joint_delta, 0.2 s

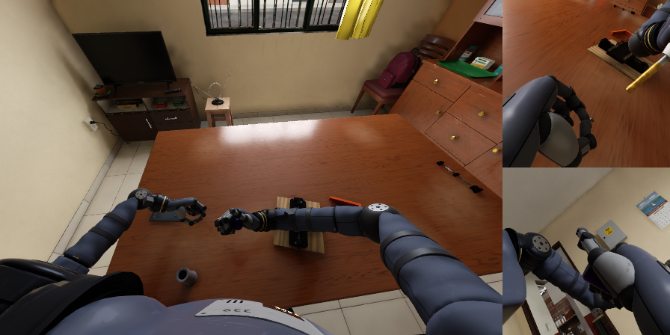R joints 55 12 -113 79 24 78 100, 245 104 251, -90 34 27, 43 66 62, 0, tips 65 96 78, 21 45 85, 5 41 81, -11 39 76, -29 45 75. L joints -11 45 -4 95 105 -71 -26, 342 243 76, -44 -65 -62, -83 56 1, 0, tips 18 -41 105, 19 -53 107, 7 -45 63, -10 -43 56, -22 -42 51. Torso joints 750. Base. Head 9 50. Camera 126 13 697, 63 10 -77, 16 -99 0

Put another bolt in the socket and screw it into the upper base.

R496496499488496507499500t499499501i500500494m500501495r500501496l500500499 L486473497506516515530500t501495498i501505497m500501500r500500500l500500500 B500500500 E500500
